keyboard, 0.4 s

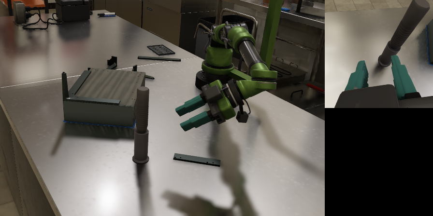R 79 442 837, -85 53 0, -24 -37 90, 40. Camera 604, 2 44 90, 100 -5 0

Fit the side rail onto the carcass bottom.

> d48 f51 w10 k11 e11 l4
